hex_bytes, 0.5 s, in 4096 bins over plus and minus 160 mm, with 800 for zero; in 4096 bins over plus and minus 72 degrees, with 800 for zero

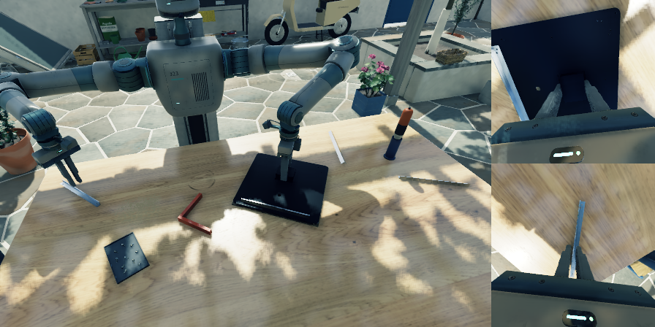R -663 681 723, 0 100 0, -54 0 -84, 13. L 140 697 770, 1 100 0, 34 0 94, 55. Base. Camera 743, -2 64 76, 100 3 0

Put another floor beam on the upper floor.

7F38268ED8017FD7DFE5D7F87F586E800800800A68800800800
